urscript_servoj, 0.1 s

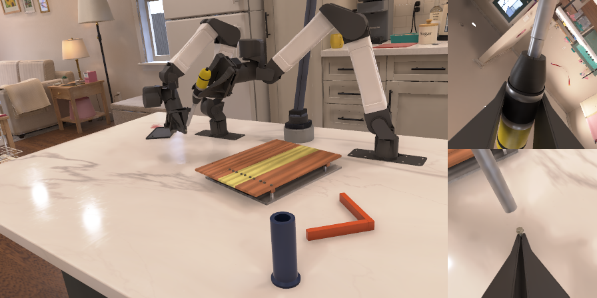R joints -29 -20 149 46 42 94, 288 -247 89, 41 62 -67, 85 -52 4, 2. L joints 75 15 115 -44 152 32, 318 -142 224, 97 -23 4, 21 78 -59, 31. Camera 1110 585 411, -73 -60 -32, -61 79 -10
servoj([-0.5011, -0.3456, 2.6045, 0.7969, 0.7356, 1.6361]) # right
rq_move(249) # right
servoj([1.3174, 0.2644, 2.0056, -0.7746, 2.6524, 0.5672]) # left
rq_move(148) # left

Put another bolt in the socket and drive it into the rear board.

servoj([-0.4951, -0.3498, 2.6020, 0.7988, 0.7357, 1.6451]) # right
rq_move(255) # right
rq_move(165) # left
